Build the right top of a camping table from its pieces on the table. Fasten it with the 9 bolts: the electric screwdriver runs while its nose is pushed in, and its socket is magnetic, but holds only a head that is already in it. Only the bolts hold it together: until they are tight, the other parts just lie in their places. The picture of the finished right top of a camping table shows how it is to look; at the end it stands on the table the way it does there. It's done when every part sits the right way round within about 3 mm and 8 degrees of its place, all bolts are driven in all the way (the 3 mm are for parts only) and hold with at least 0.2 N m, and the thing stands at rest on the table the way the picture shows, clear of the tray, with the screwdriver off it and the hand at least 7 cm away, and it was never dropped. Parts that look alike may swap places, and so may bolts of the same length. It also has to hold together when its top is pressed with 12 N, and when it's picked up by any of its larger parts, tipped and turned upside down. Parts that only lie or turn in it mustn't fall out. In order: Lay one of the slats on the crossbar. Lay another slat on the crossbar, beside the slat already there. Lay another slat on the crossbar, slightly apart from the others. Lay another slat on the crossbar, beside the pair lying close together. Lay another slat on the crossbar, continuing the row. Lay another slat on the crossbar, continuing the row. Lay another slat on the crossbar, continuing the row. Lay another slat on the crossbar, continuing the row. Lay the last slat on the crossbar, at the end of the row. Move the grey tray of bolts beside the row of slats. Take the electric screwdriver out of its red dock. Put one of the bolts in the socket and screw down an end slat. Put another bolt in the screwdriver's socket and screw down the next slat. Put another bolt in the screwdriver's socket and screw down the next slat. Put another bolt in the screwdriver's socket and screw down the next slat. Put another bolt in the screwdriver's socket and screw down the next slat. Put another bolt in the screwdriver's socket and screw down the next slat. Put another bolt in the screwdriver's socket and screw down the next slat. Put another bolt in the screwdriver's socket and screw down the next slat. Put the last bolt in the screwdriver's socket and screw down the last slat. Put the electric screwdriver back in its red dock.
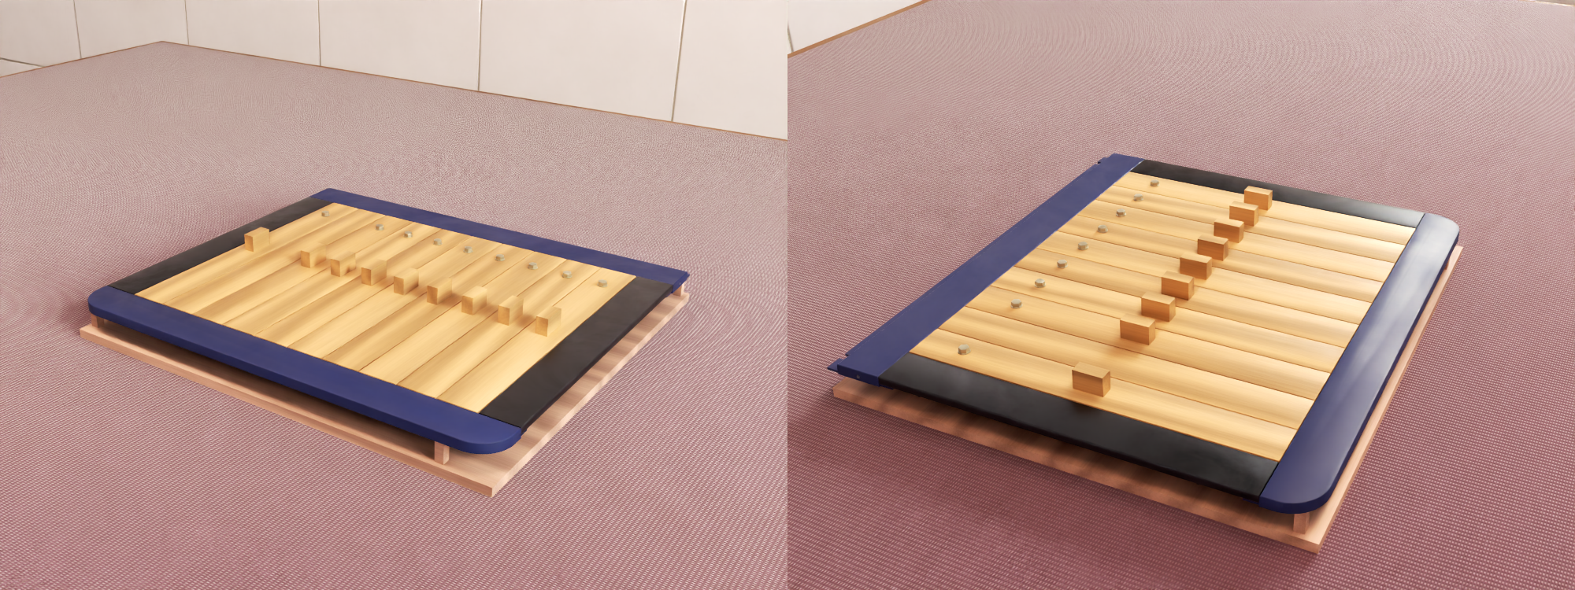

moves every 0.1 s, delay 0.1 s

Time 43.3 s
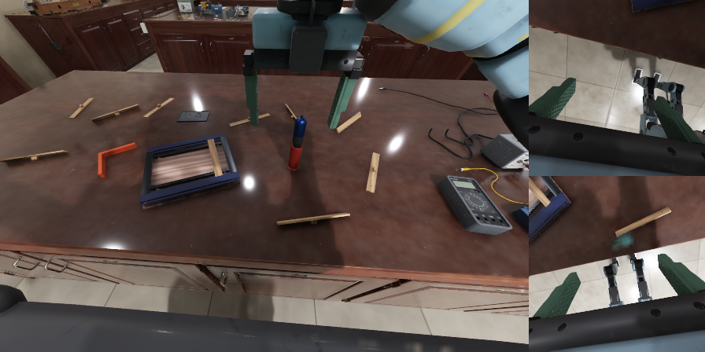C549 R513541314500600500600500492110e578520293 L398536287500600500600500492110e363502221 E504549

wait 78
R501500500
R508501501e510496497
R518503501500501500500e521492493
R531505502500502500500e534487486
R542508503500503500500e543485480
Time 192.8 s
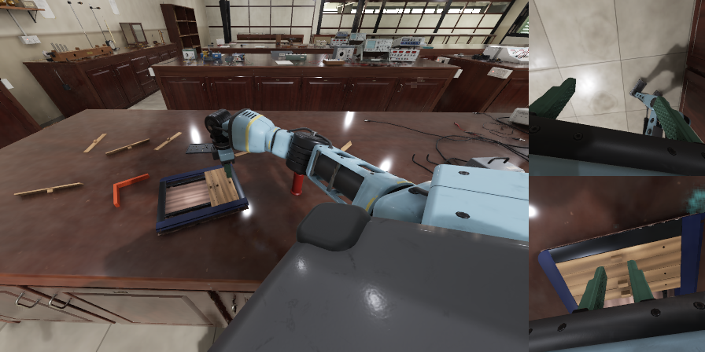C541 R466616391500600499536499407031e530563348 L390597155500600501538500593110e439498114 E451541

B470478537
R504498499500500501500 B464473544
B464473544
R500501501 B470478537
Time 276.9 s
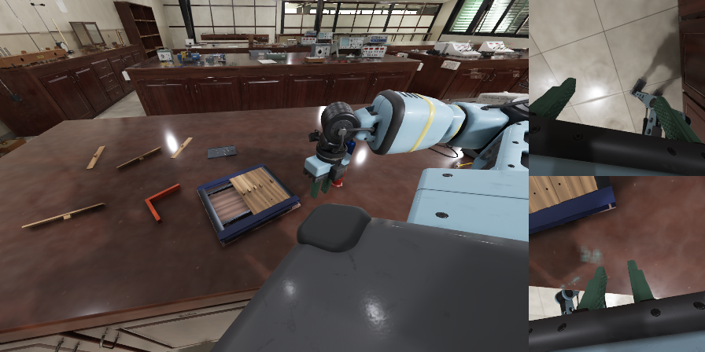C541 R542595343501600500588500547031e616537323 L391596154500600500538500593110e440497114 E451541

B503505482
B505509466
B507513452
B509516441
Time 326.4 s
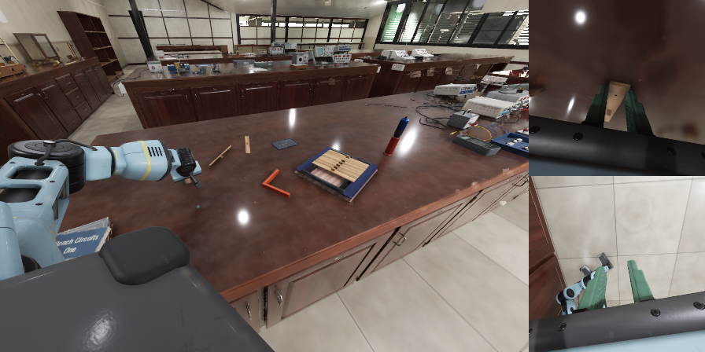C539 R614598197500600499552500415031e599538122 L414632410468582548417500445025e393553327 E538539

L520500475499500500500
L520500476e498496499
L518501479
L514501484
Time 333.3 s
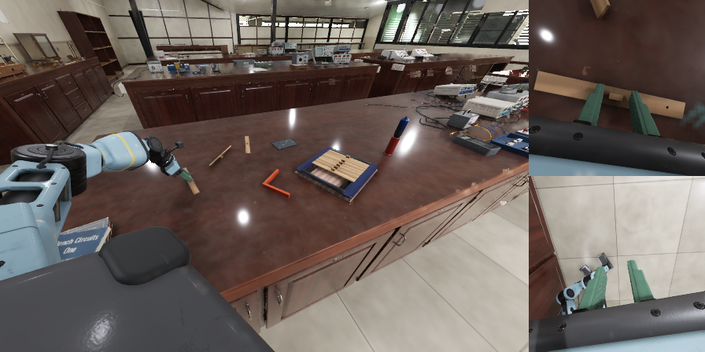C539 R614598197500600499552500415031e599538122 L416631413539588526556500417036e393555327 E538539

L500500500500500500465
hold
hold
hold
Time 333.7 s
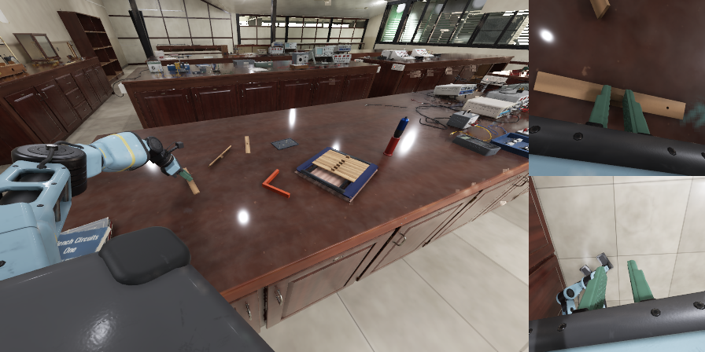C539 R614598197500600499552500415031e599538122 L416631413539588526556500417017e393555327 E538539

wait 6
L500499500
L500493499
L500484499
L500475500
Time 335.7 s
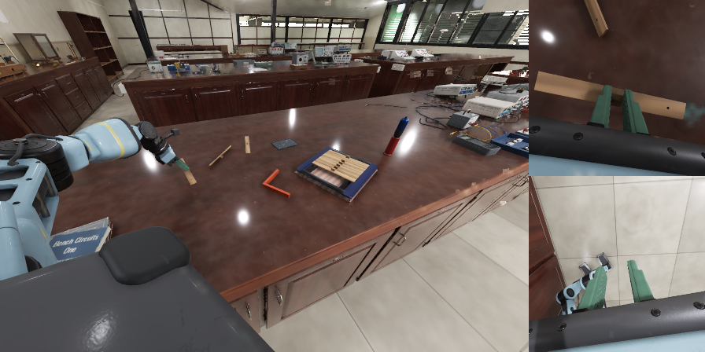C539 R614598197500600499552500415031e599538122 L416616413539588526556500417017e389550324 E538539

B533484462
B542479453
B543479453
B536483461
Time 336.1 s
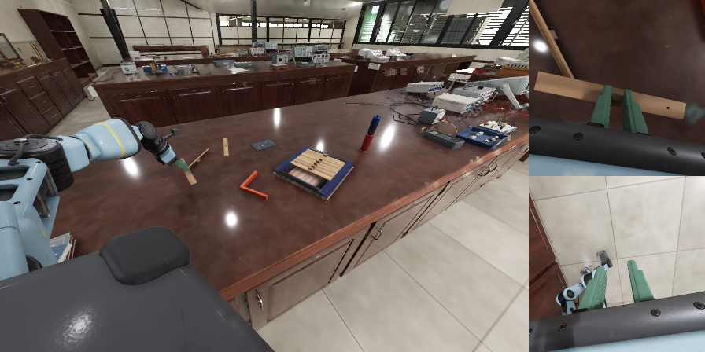C539 R614598197500600499552500415031e599538121 L416616413539588526556500417017e389550324 E538539

B522489475
hold
hold
hold
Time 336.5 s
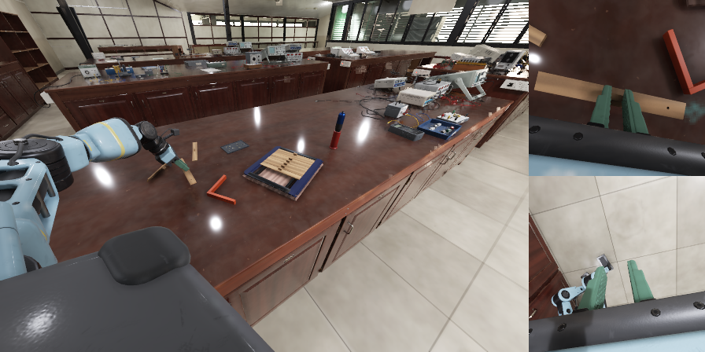C539 R614598197499600499552500415031e598538121 L416616413538589526556500417017e388550323 E538539

hold
hold
hold
hold
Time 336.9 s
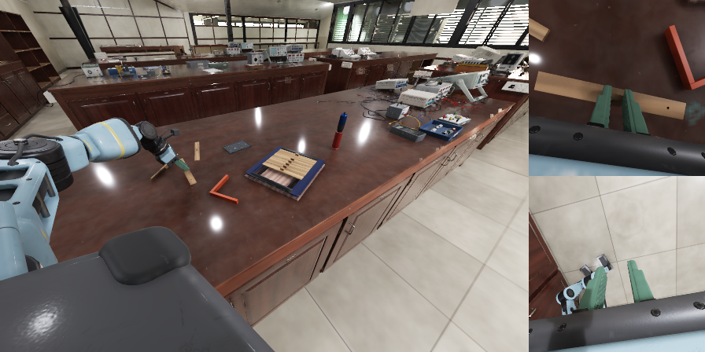C539 R614598197500600499552500415031e599538121 L416616413539588526556500417017e389550324 E538539

hold
hold
hold
hold
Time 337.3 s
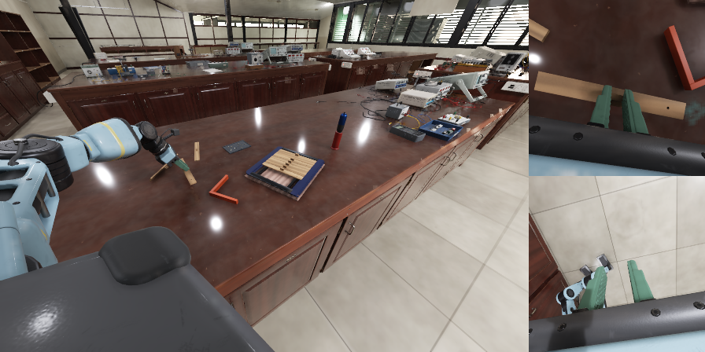C539 R614598197500600499552500415031e599538122 L416616413539588526556500417017e389550324 E538539

hold
L502500500
L509500501500499500500
L519500501500498500500
L533500502500497500500
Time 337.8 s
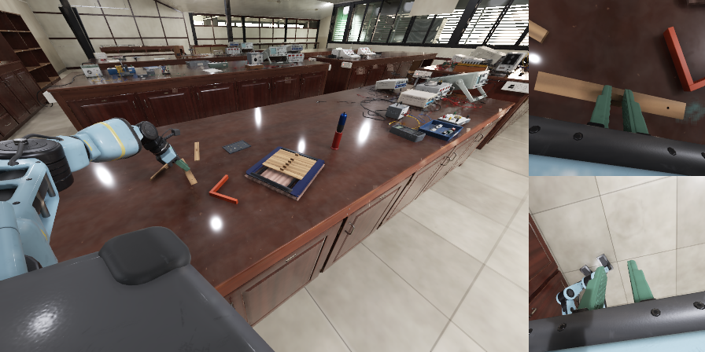C539 R614598197500600499552500415031e599538122 L418616413539588526557500418017e389550324 E538539

L545500503500496500500
L553501504500495500500
L555501503500494500500
L556500503500495500500
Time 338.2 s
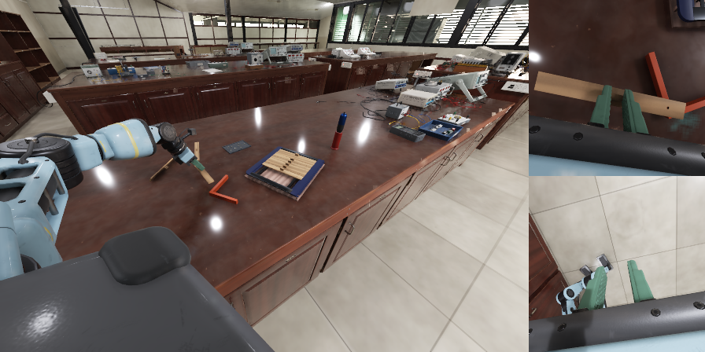C539 R614598197500600499552500415031e599538122 L436616414537588529561500421017e393551327 E538539

L554499503500495500500
L552500503500495500500e525500515
L551501503500495500500
L551501503500495500500
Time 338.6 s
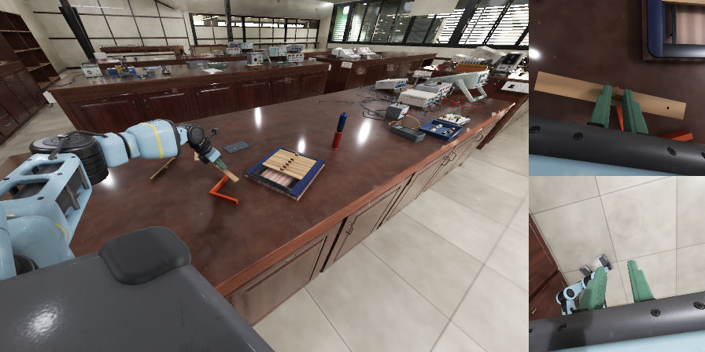C539 R614598197500600499552500415031e599538122 L459617415534589531567500426017e402552333 E538539

L551502502500495500500
L551500503500495500500e535500514
L552500503500495500500
L552499504501495500500
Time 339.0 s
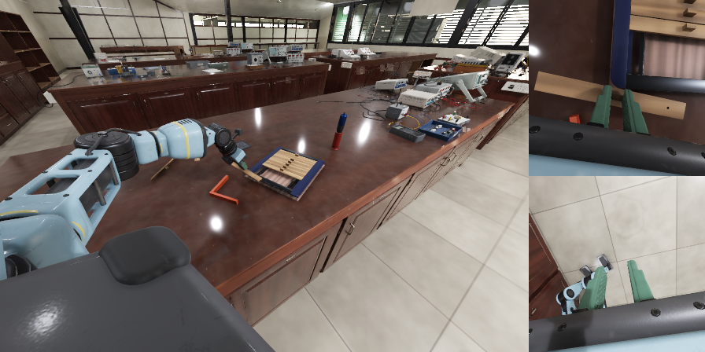C539 R614598197500600499552500415031e599538122 L482617416532589534573500431017e417553339 E538539

L552499504501494500500
L554500503500494500500
L553501503500495500500
L546505502500496500500e549502500
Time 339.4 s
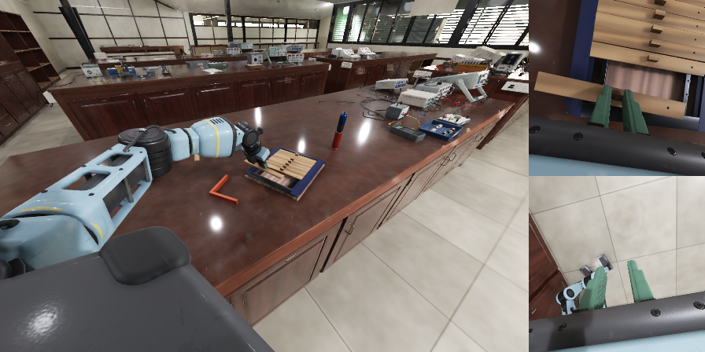C539 R614598197500600499552500415031e599538122 L505617417529589536578500438017e437554343 E538539

L533507502500497500500
L519507501501498500500
L507507500
L501504501
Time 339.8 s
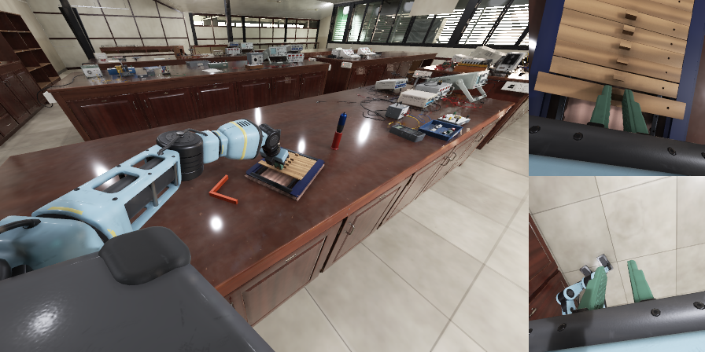C539 R614598197500600499552500415031e599538122 L520620418527589538581500442017e454556342 E538539

hold
hold
hold
hold
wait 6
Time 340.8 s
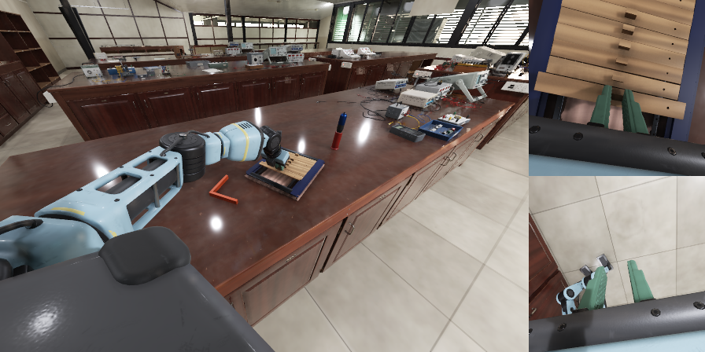C539 R614598197500600499552500415031e599538122 L521621418527588538581500442017e454556342 E538539

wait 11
L499501500
L498504500500499501500
L498507500501499501500
L498508500501499501500
L498507500
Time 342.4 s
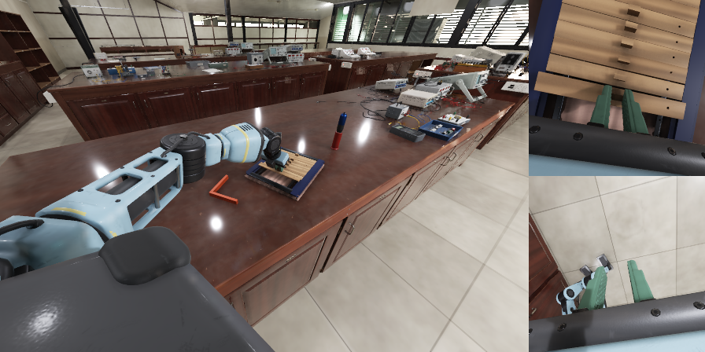C539 R614598197500600499552500415031e599538122 L520623418526588539582502443017e455557342 E538539

L500504499
L502503499
L502502499
L501502499
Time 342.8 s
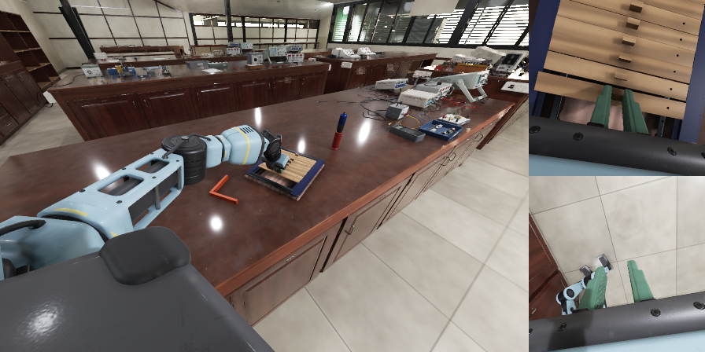C539 R614598197500600499552500415031e599538122 L520625418525588539582502443017e455558342 E538539

L500503500499500499500
L500503500499500498500
L500502501
hold
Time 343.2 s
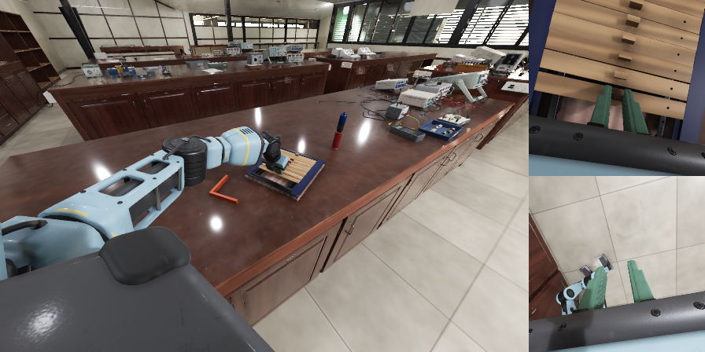C539 R614598197500600499552500415031e599538122 L520626418527588539582500443017e455559342 E538539

L500500501
L501500502
hold
hold
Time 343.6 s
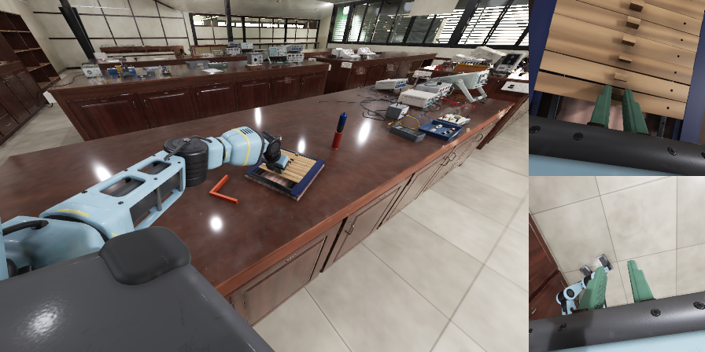C539 R614598197500600499552500415031e599538122 L521626419526588539582500443017e456559341 E538539

hold
hold
hold
hold
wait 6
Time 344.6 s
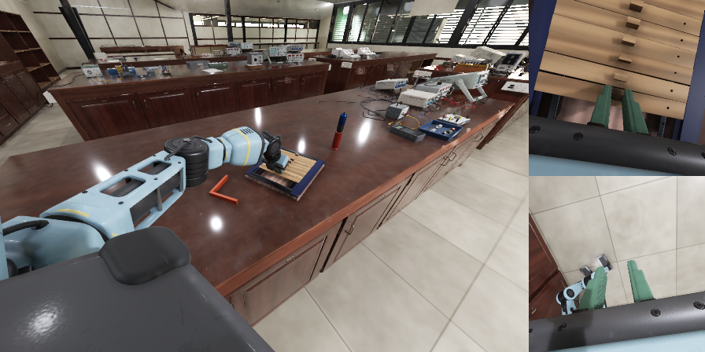C539 R614598197500600499552500415031e599538122 L521626419527588539582500443017e456559341 E538539

hold
hold
hold
hold
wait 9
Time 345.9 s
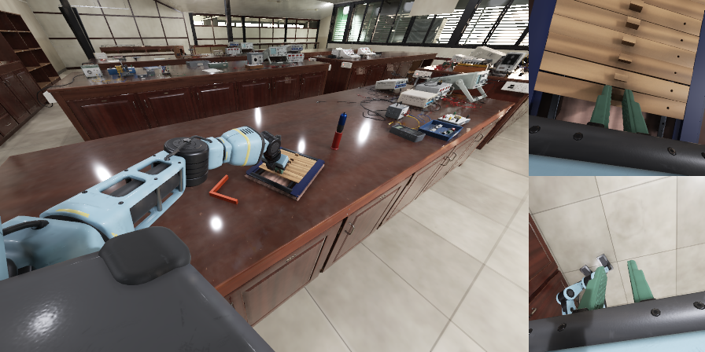C539 R614598197500600499552500415031e599538122 L521626419527588539582500443017e456559341 E538539

hold
hold
hold
hold
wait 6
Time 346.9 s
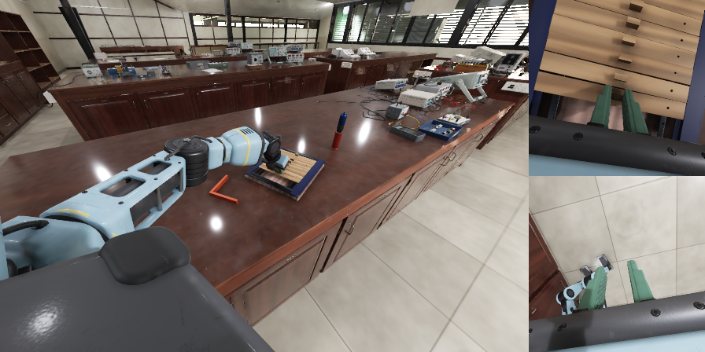C539 R614598197500600499552500415031e599538122 L521626419527588539582500443017e456559341 E538539

hold
hold
hold
hold
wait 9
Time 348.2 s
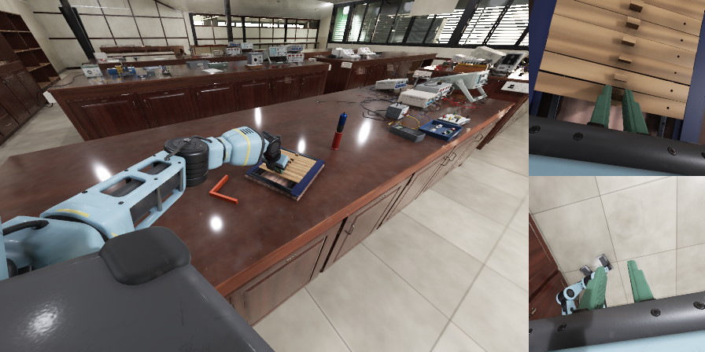C539 R614598197500600499552500415031e599538122 L521626419527588539582500443017e456559341 E538539

hold
hold
hold
hold
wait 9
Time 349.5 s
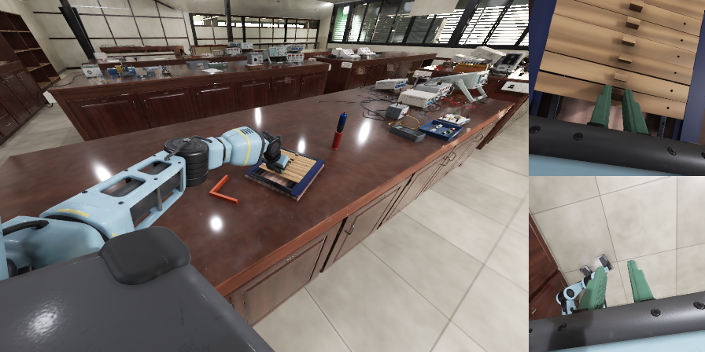C539 R614598197500600499552500415031e599538122 L521626419527588539582500443017e456559341 E538539

hold
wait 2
L500500501500500500515
L500500501500500500514
hold
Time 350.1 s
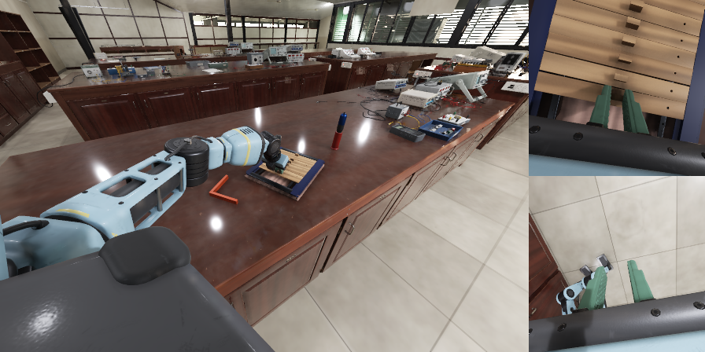C539 R614598197500600499552500415031e599538122 L521626419527588539582500443025e456559341 E538539

hold
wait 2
L500499500
L500497500
L499491500
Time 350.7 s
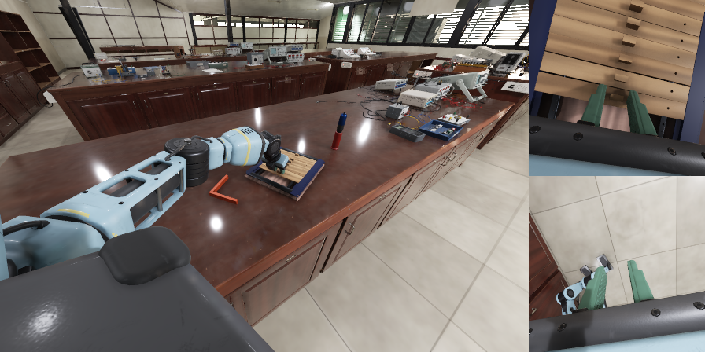C539 R614598197500600499552500415031e599538122 L521626419527588539582500443031e456559341 E538539

L496483500499498499500
L488478500498493496500
L475479501498484493500
L463482502497477490495
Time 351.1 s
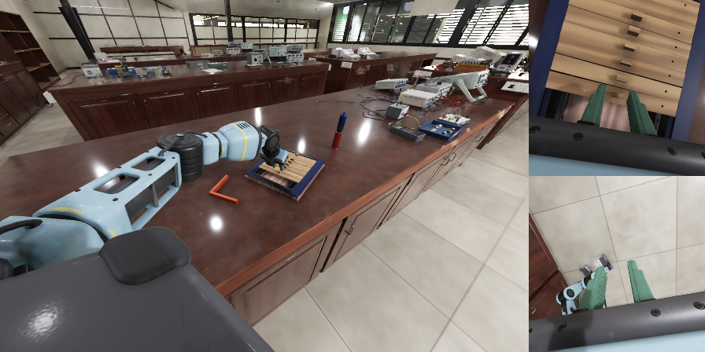C539 R614598197500600499552500415031e599538122 L518619419527588539585497447031e451556343 E538539

L454485502495472487500e452488500
L450487502495469485500
L450488501495468485500
L450488502495468484500
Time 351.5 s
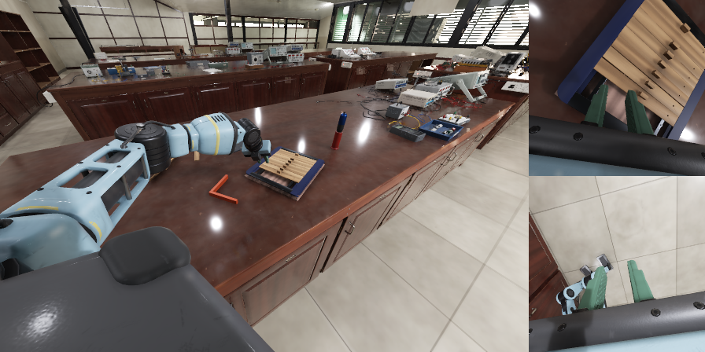C539 R614598197499600499552500415031e599538122 L500612420526586544597479485026e431551342 E538539

L449488503495469483500
L448488504496469482500
L446486504496468481500e461494484
L446486503496468481500
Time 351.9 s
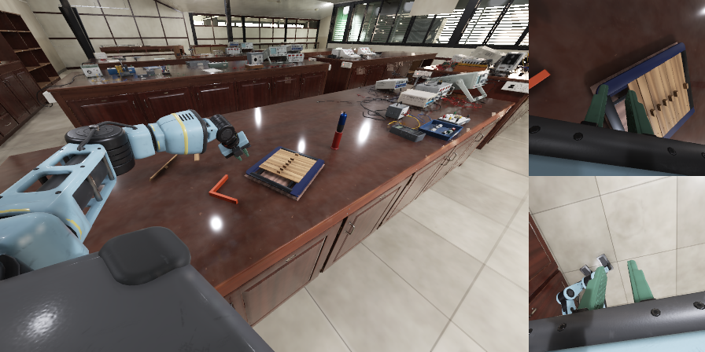C539 R614598197500600499552500415031e599538122 L477606421525583551584456532026e412550337 E538539

L447487503496468481500
L449489503496470480500
L449487503496471480500
L449487502497471480500
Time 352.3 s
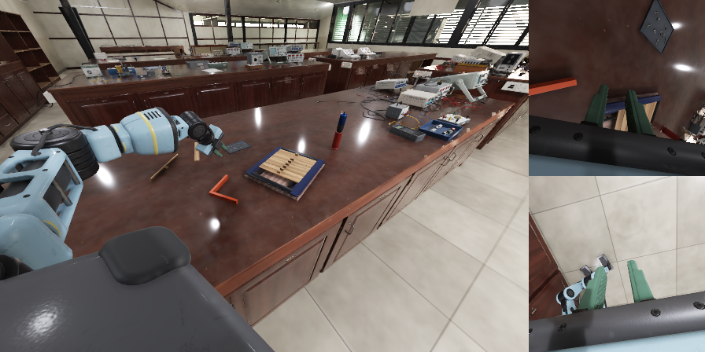C539 R614598197500600499552500415031e599538122 L454601423523579557544439566026e396548329 E538539

L449488502497471479500
L449488503497472479500
L449488503497473479500
L450487503498473478500
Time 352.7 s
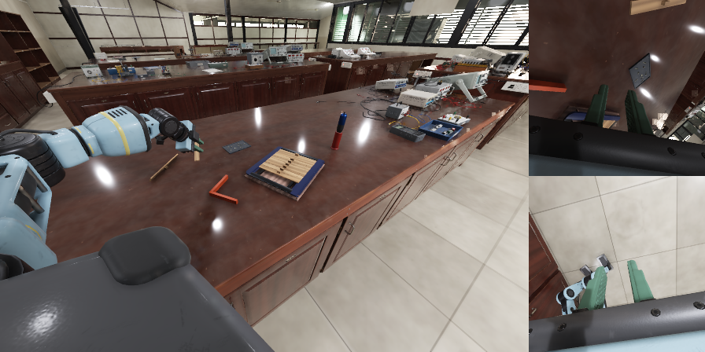C539 R614598197500600499552500415031e599538122 L432595424521575562492438578026e386547321 E538539

L450487502498473477500
L449488502498473477500
L449488502498473477500
L448487503498474476500
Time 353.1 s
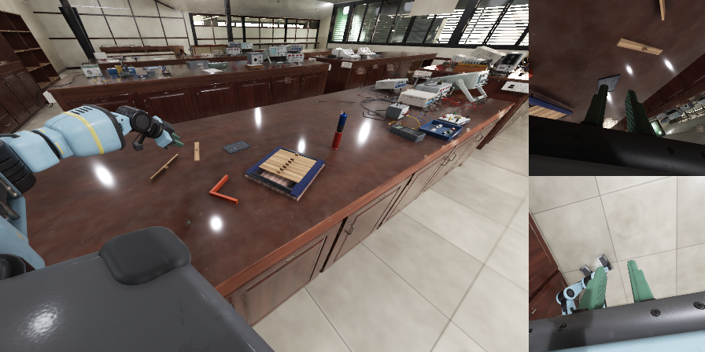C539 R614598197500600499552500415031e599538122 L409589425519571568441453566026e379546314 E538539

L446486503498473474500e493502490
L448488502499474475500
L455491501499478478500
L467494501500484484500
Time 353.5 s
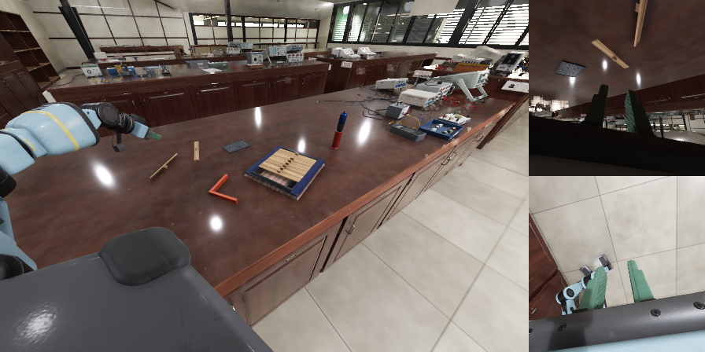C539 R614597196499600499552500415031e599538121 L386583426517566573408484536026e375545309 E538539

L481500500500491491500
L492502500
L497502500500499499500
hold
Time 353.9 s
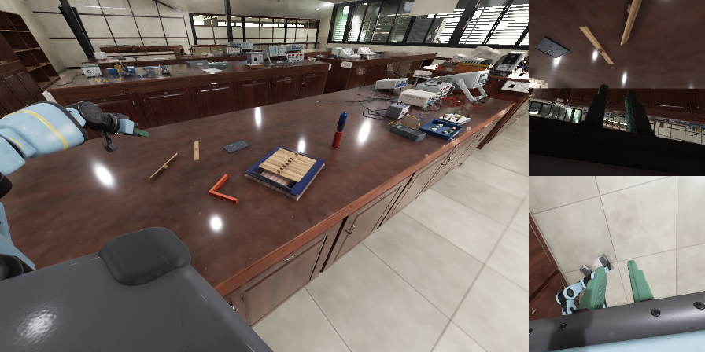C539 R614597196500600499552500415031e599538121 L376582427516564575402500521026e375545308 E538539

hold
hold
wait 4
R500503500 L500502500
R500508500 L500508500
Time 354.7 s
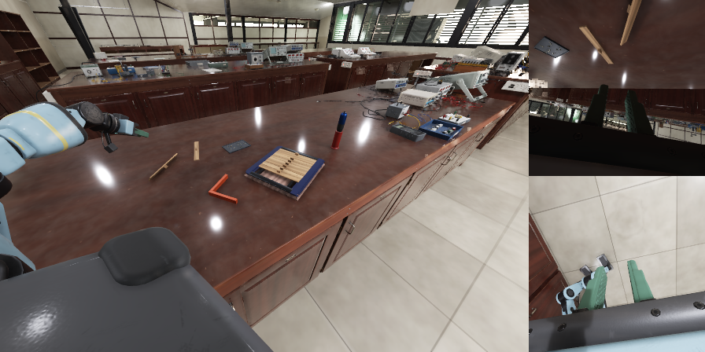C539 R614597197500600499552500415031e599538121 L376582427516564575402500520026e375545308 E538539

R500515500 L500515500499500501500e501507501
R500520500e498503503 L500521500e502514502
R500525499e497505504 L500525500e502519501
R499528500e497510504 L500528500e502521501
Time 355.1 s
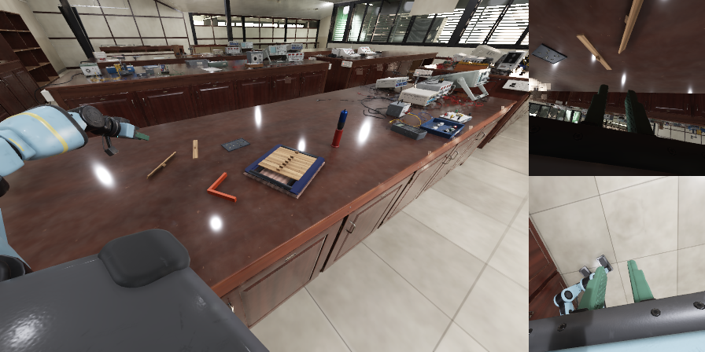C539 R613600195499600499552499415031e598534121 L375585426515565575402500520026e374543308 E538539

R500530501500500500500e496513505 L501530501e502522501
R500532500e496514506 L501533501e503524501
R500533500e494515507 L500533500e503525501
R500532500e492514508 L500532500e504524501
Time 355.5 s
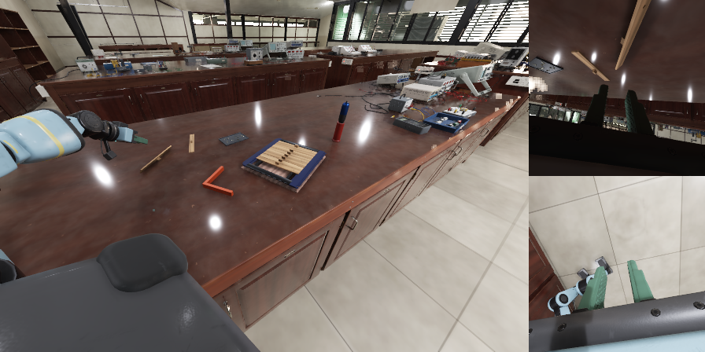C539 R611603193499600499552499415031e596529120 L374589424515565575402500520026e373543306 E538539

R500530501e490513508 L500530500e504522501
R501526501e488511509 L500526500e505519501
R501521501e486507509 L500520500e505515501
R500515500e485503509 L500514499e505510500
